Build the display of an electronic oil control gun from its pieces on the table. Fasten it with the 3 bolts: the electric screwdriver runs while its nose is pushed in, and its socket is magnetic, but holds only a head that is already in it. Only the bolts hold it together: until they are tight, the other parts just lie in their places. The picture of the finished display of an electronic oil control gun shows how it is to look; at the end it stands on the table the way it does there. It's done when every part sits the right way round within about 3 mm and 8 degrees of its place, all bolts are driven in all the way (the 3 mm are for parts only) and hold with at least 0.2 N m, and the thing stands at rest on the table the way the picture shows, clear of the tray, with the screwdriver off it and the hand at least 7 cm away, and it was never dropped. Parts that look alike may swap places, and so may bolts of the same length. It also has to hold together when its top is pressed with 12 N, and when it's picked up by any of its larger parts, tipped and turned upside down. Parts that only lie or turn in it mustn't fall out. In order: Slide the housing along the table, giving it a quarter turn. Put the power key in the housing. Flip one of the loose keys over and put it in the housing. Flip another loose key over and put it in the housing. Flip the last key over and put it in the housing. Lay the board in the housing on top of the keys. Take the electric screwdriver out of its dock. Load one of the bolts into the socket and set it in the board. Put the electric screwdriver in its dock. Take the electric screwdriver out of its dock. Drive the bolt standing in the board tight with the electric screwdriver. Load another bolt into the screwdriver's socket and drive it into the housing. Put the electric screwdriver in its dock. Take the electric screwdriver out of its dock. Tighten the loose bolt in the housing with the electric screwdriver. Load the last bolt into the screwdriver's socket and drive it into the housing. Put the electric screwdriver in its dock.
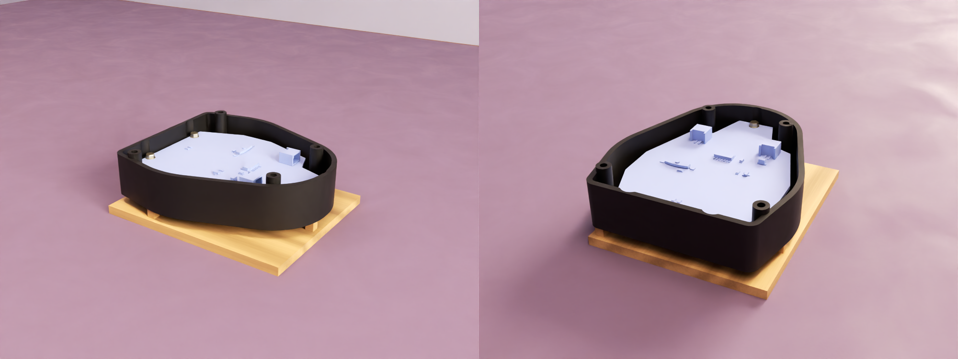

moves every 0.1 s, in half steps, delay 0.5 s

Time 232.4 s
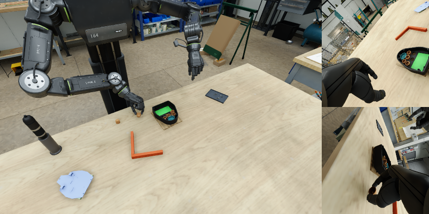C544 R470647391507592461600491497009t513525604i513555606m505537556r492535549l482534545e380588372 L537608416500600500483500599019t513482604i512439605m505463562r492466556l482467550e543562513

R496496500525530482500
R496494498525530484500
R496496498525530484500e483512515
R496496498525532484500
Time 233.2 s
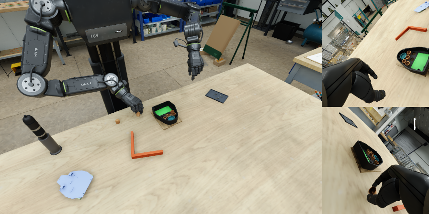C544 R470646391517598488587479455009t513525604i513555606m505537556r492535549l482534545e373593378 L536608416500600500483500599019t513482604i512439605m505463562r492466556l482467550e543562513

R494502498525530484500
R494504500525532484500e487516521
R496502500525532484500
R496502498525532482500
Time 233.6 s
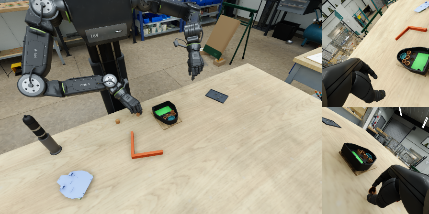C544 R470646391526597499574479436009t513525604i513555606m505537556r492535549l482534545e369596382 L536608416500600500483500599019t513482604i512439605m505463562r492466556l482467550e543562513

R496502500525532482500
R494502500525530484500
R496502500525530484500
R496504500521528485500
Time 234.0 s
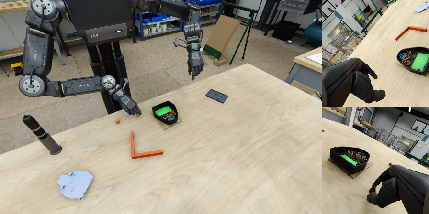C544 R469646391536593509558485420009t513525604i513555606m505537556r492535549l482534545e367599386 L536608416500600500483500599019t513482604i512439605m505463562r492466556l482467550e543562513

R496508500517524487500
R496512500513516491500
R496512500
R498510500
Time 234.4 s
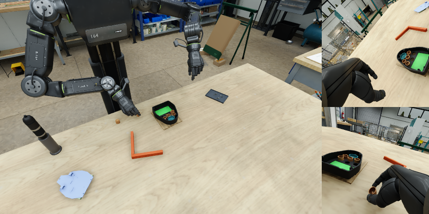C544 R469646390548586515541493409009t513525604i513555606m505537556r492535549l482534545e364602391 L536608416500600500483500599019t513482604i512439605m505463562r492466556l482467550e543562513

hold
Rt499505499
hold
Ri500495498
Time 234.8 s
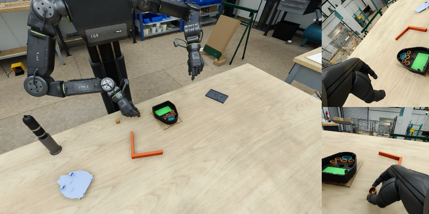C544 R469648390555582517530500405008t513525604i513555606m505537556r492535549l482534545e363604394 L536608416500600500483500599019t513482604i512439605m505463562r492466556l482467550e543562513

Rt498505499
hold
hold
Rt499504499i500497499
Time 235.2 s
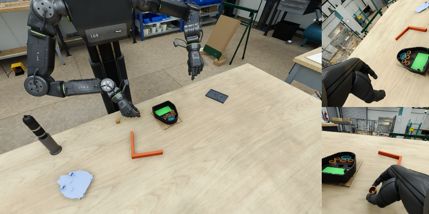C544 R469648390555581517530500404008t514524604i513554605m505537556r492535549l482534545e363605395 L536608416500600500483500599019t513482604i512439605m505463562r492466556l482467550e543562513

Rt500501500i500499500
Rt500499500i500501500
Rt500498500i500502500
Rt500498500i500502500
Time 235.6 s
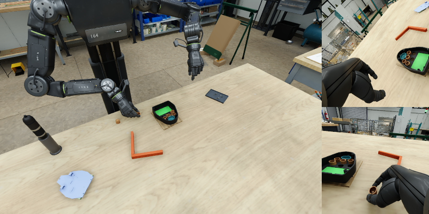C544 R469648390555582517530500404009t513524604i513554605m505537556r492535549l482534545e363605395 L536608416500600500483500599019t513482604i512439605m505463562r492466556l482467550e543562513

Rt500497500i500503500
Rt500494500i500505501m500500502r500500502l500499502
Ri500505501m500500504
Rm500500505l500499503
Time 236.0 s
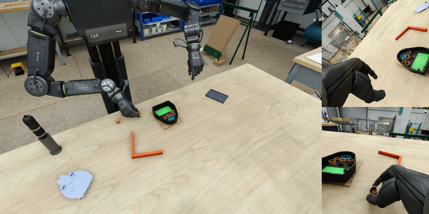C544 R469649390555582517530500404010t513523605i513555605m505537556r492535549l482534545e363605395 L537608416500600500483500599019t513482604i512439605m505463562r492466556l482467550e543562513

Ri500502500m500500504r500500502l501499502
Rl501499502
Rr500500502
R498496502m500500501l500500501
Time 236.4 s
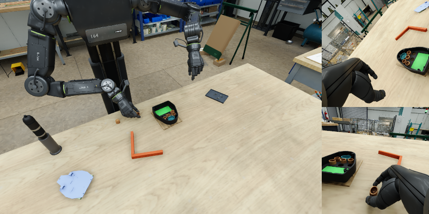C544 R469649390555582517530500405018t513518605i513560605m505536558r492535551l482534546e363605395 L536608416500600500483500599019t513482604i512439605m505463562r492466556l482467550e543562513

R498484500r500500501e501494490
R498472500498498500500r500500501l500500501
R498464498496488502500
R500466498492478505500r500499501
R500472498488470507500
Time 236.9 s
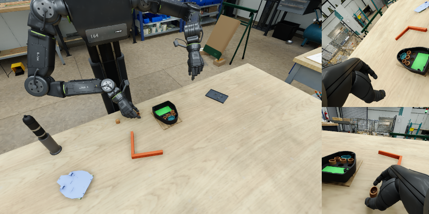C544 R469649390555582517530500405020t513516605i513562605m505536562r492535553l482532549e363605395 L537608416500600500483500599019t513482604i512439605m505463562r492466556l482467550e543562513

R502482496486464507500
R500486496486462507500
R500488496486462507500r500500501e503462454
R500488496486462507500
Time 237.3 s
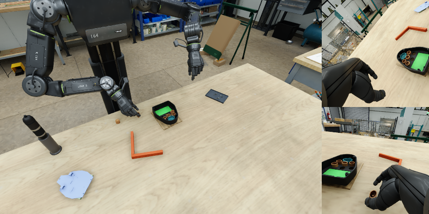C544 R469644390553583518535498407020t513516605i513562605m505536562r492535554l482532550e363602391 L536608416500600500483500599019t513482604i512439605m505463562r492466556l482467550e543562513

R502490496486462507500
R500490496486462507500
R500488498485462509500
R500488498485462509500
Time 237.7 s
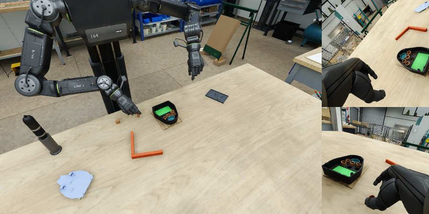C544 R470641390544587521556492417020t513516605i513562605m505536562r492534555l482532550e363597384 L536608416500600500483500599019t513482604i512439605m505463562r492466556l482467550e543562513

R502488498485462509500
R502490498486460507500
R502488498486460507500
R500490496486462507500
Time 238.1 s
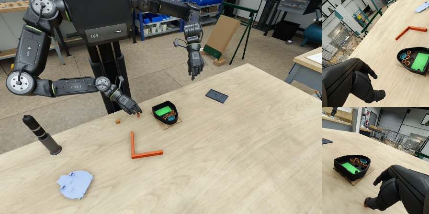C544 R470640389536591522572488431020t513516605i513562605m505536562r492534556l482532550e364592379 L536608416500600500483500599019t513482604i512439605m505463562r492466556l482467550e543562513

R500490498485462509500e529444462
R502490498485462509500
R502488498485462509500
R502488498485462509500
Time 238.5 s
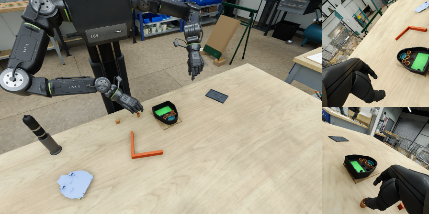C544 R470638389525595520588486455020t513516605i513562605m505536562r492534556l482532550e367583371 L536608416500600500483500599019t513482604i512439605m505463562r492466556l482467550e543562513

R500488500485462509500
R500490500485462509500
R500490500486462507500
R500490498486462507500
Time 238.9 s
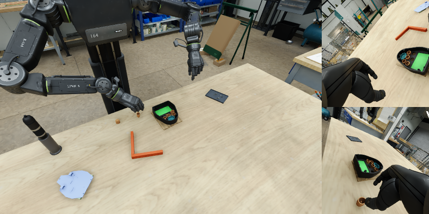C544 R470636388516597516597488478020t513516605i513562605m505536562r492534556l482532550e372574364 L536608416500600501483500599019t513482604i512439605m505463562r492466556l482467550e543562513

R500488498485462509500
R500488498485462509500e561420484
R500490498488466507500
R500494500492478505500
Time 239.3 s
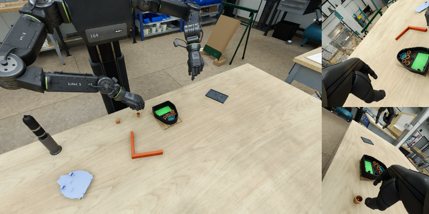C544 R470635388508599510600492502020t513516605i513562605m505536562r492534556l482532550e379564360 L536608416500600501483500599019t513482604i512439605m505463562r492466556l482467550e543562513

hold
hold
hold
hold
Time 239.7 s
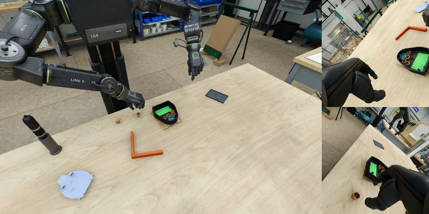C544 R471633387502600502597498526020t513516605i513562605m505536562r492534556l482532550e388551357 L537608416500600500483500599019t513482604i512439605m505463562r492466556l482467550e543562513

hold
hold
hold
hold
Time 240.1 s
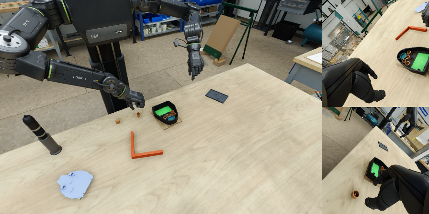C544 R471633387500600500595500530020t513516605i513562605m505536562r492534556l482532550e390548357 L536608416500600500483500599019t513482604i512439605m505463562r492466556l482467550e543562513

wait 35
Rt500501500i500499500
R494498502500508500500
R492498501500518500500
R490498501500528500500
R488498501500532500500
R490498499500532498500
R490500499500530498500
hold
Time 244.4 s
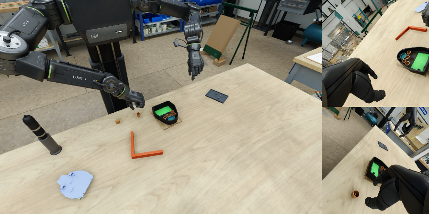C544 R471633387500600500596500527019t513517605i513562605m505536562r492534556l482532550e390549357 L537608416500600500483500599019t513482604i512439605m505463562r492466556l482467550e543562513

hold
R498500502498502500500
hold
hold
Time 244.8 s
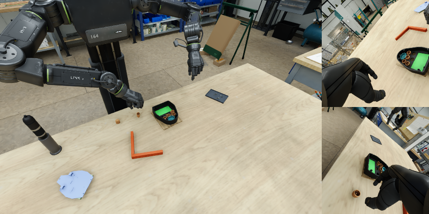C544 R469633387500600500600500506019t513517605i513562605m505536562r492534556l482532550e382559358 L536608416500600500483500599019t513482604i512439605m505463562r492466556l482467550e543562513

R498498502
hold
hold
hold
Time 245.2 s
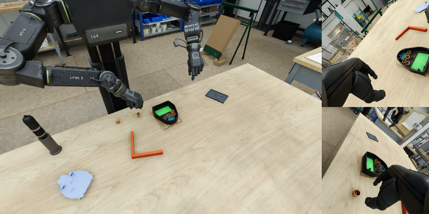C544 R469633387500600500600500502019t513517605i513562605m505536562r492534556l482532550e381560358 L537608416500600500483500599019t513482604i512439605m505463562r492466556l482467550e543562513

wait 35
R498510506
R497522510
R499540516
R499552522
R499552520
R497544516
R497534510
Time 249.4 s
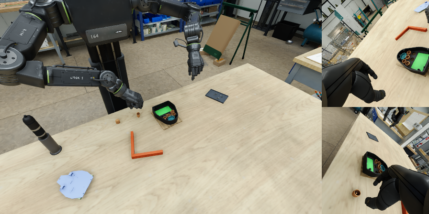C544 R469634387500600500600500503019t513517605i513562605m505536562r492534556l482532550e381562359 L536608416500600500483500599019t513482604i512439605m505463562r492466556l482467550e543562513

R498528506
R498518502
hold
hold
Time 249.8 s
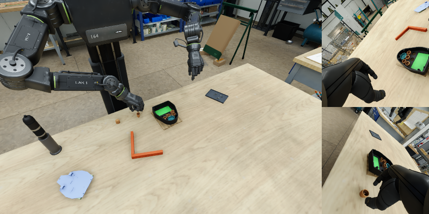C544 R469643390500600500600500503019t513517605i513562605m505536562r492534556l482532550e383569361 L537608416500600500483500599019t513482604i512439605m505463562r492466556l482467550e543562513

Rt500502500i500498500
Rt500507500i500492500
Rt499512500i500488500
Rt499503500i500495500
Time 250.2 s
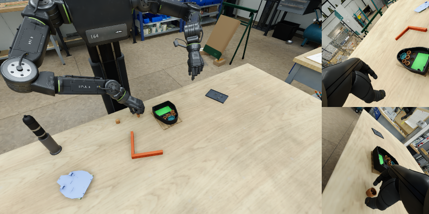C544 R469647391500600500600500503019t513517605i513562605m505536562r492534556l482532550e383572362 L537608416500600500483500599019t513482604i512439605m505463562r492466556l482467550e543562513

Rt500507498i501493498m500500498r500500498l500501499
Rt501506498i501494498m500500497l500500498
Rt501507498i501494498r500500497
R498486500t500506499m500500497l500500498
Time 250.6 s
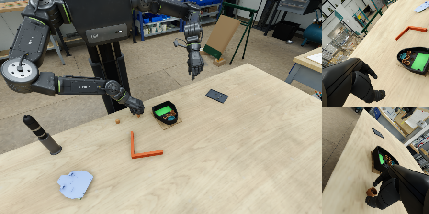C544 R469647391501600500600499503010t513523605i513555606m505536562r492534556l482532550e383572362 L537608416500600500483500599019t513482604i512439605m505463562r492466556l482467550e543562513

R498468500r500500498l501500498e501474490
R498444500m500500497r500500498
R498430500r500500498l500501498
R498430500t501505499
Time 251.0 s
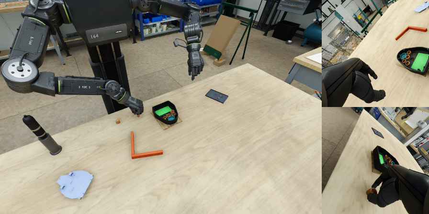C544 R469647391501600500600499503005t513527604i513551605m505536560r492534554l482533548e383572362 L537608416500600500483500599019t513482604i512439605m505463562r492466556l482467550e543562513

R498440500r500501498
R498460502m500501499
hold
hold
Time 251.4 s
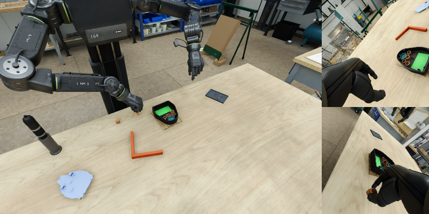C544 R469641391501600500600499502005t512527604i513551605m505537557r492534551l483533547e383568361 L537608416500600500483500599019t513482604i512439605m505463562r492466556l482467550e543562513

hold
Ri500495499
hold
hold
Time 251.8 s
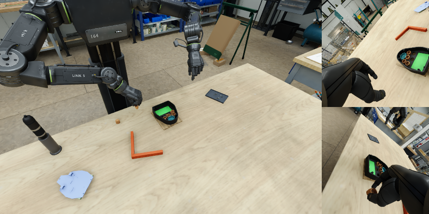C544 R469631391501600500600499503005t513527604i513551605m505537556r492535549l482534545e382562359 L536608416500600500483500599019t513482604i512439605m505463562r492466556l482467550e543562513

hold
hold
hold
hold
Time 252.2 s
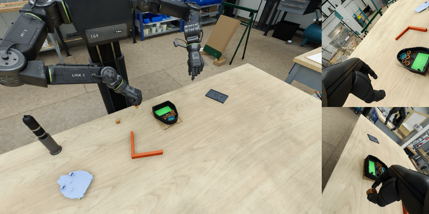C544 R469631391500600500600500503005t513527604i513551605m505537555r492535549l482534545e382562359 L536608416500600500483500599019t513482604i512439605m505463562r492466556l482467550e543562513

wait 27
Rt500505498
hold
hold
Rt500505499
hold
hold
hold
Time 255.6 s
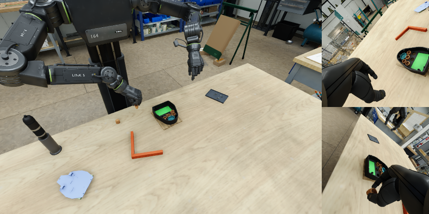C544 R469631391500600500600500503005t512527604i513551605m505537555r492535549l482534545e382562359 L537608416500600500483500599019t513482604i512439605m505463562r492466556l482467550e543562513

Rt501505499
hold
hold
hold
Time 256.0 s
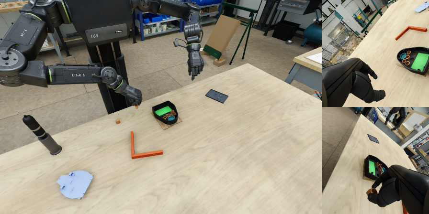C544 R469631391500600500600500503005t512527604i513551605m505537555r492535549l482534545e382562359 L537608416500600500483500599019t513482604i512439605m505463562r492466556l482467550e543562513

hold
hold
hold
hold
hold
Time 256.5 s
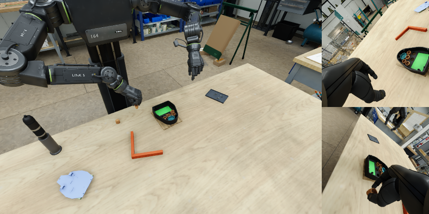C544 R469631391500600500600500503005t512527604i513551605m505537555r492535549l482534545e382562359 L537608416500600500483500599019t513482604i512439605m505463562r492466556l482467550e543562513

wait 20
B500505500
B500515500
B500526500
B500536500
B500545500
B500552500
B500557500
B500559499
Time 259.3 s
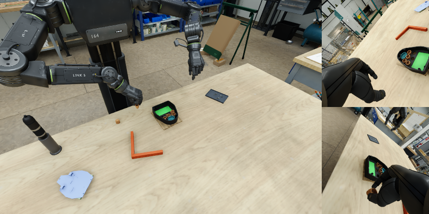C544 R470631392501600500600499503005t512527604i513551605m505537555r492535549l482534545e384562360 L538608417501600501483499599019t513482604i512439605m505463562r492466556l482467550e545562515

B500559499
B500557500
B500553500
B500546500
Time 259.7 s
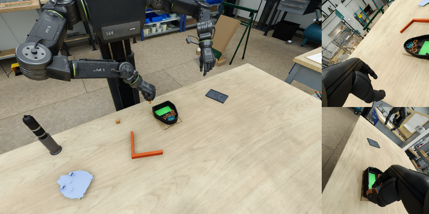C544 R490631403501600500600499503005t512527604i513551605m505537555r492535549l482534545e406562373 L558608428500600501483499599019t513482604i512439605m505463562r492466556l482467550e567562527

B500538500
B500529500
B500518500
hold
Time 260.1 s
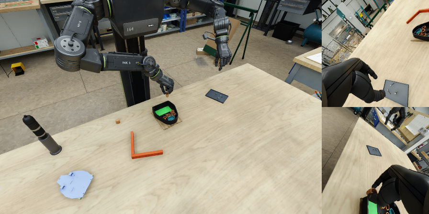C544 R512631416500600500600500502005t512527604i513551605m505537555r492535549l482534545e428562385 L580608441500600500483500599019t513482604i512439605m505463562r492466556l482467550e589562539

hold
hold
hold
hold
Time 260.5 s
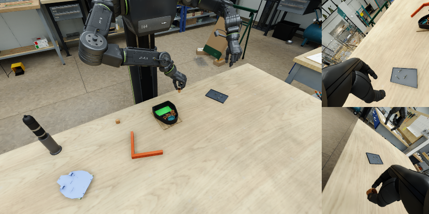C544 R526631423500600500600500502005t512527604i513551605m505537555r492535549l482534545e439561391 L594608448500600500484500599019t513482604i512439605m505463562r492466556l482467550e600562545

hold
hold
hold
hold
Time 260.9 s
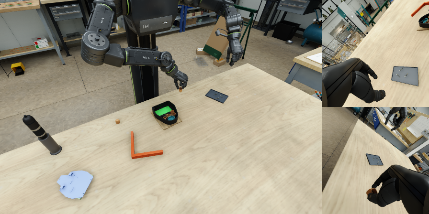C544 R525631423501600500600499502005t512527604i513551605m505537555r492535549l482534545e439562391 L593608448500600501484499599019t513482604i512439605m505463562r492466556l482467550e600562545

hold
hold
hold
hold
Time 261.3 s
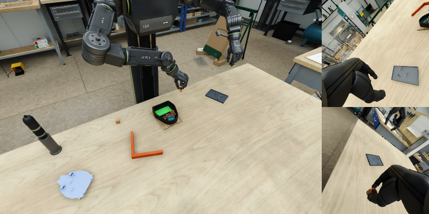C544 R526631423500600500600500502005t512527604i513551605m505537555r492535549l482534545e439562391 L594608448500600500483500599019t513482604i512439605m505463562r492466556l482467550e600562546

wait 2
R496498500500502500500 L496500500
R487498485498512498500 L483506483500506500500
R474498470496526494500 L465512460500512500500
R463500458497536492500 L444520434500520500500
R457500451495542490500 L431524417500524500500
R457500447495544492500 L424528409500528500500
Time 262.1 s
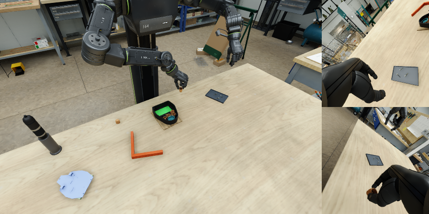C544 R526631423500600500600500502005t512527604i513551605m505537555r492535549l482534545e439562391 L594608448500600500483500599019t513482604i512439605m505463562r492466556l482467550e600562545

R457500447495544492500 L422530407498528500500
R457502449495542492500 L422530409498530500500
R457502449495542492500 L420532411498528500500
R459502449495544492500e461510516 L420530411498528500500
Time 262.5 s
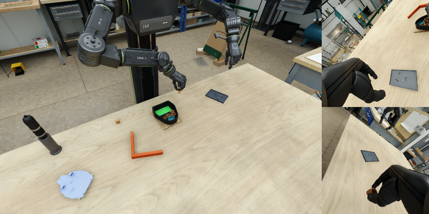C544 R523631419503600498599497490005t512527604i513551605m505537555r492535549l482534545e433564393 L589610442500600501490499599019t513482604i512439605m505463562r492466556l482467550e599572539

R459500449493544490500 L422530411498528500500
R461500449493544490500 L422530411498528500500
R459500449495544492500 L424532411498528500500
R461500451495544492500 L424532411498528500500
